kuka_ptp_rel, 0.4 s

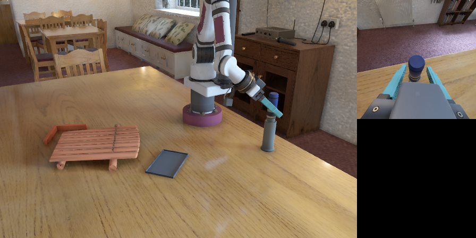R joints -70 24 129 49 63 -162, -66 342 151, -70 23 -68, 32 95 0, 56. Camera 664 1038 550, -43 -81 -41, -88 47 -1

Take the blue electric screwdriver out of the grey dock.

PTP_REL {A1 -0.49, A2 0.38, A3 0.17, A4 1.03, A5 0.14, A6 -0.73}
